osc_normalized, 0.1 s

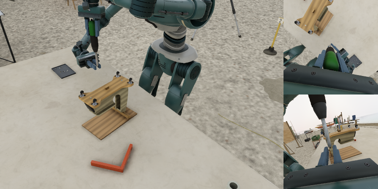R 421 -69 174, 1 100 0, 100 -1 0, 15. L 424 -59 356, 11 8 -99, 56 -83 0, 34. Base. Camera 899 927 800, -49 -64 -60, -79 61 0

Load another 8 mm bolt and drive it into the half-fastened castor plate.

[-0.002, -0.017, -0.008, 0.000, 0.000, 0.000, 0.73, 0.000, 0.000, 0.000, 0.000, 0.000, 0.000, 1.00, 0.000, 0.000, 0.000]
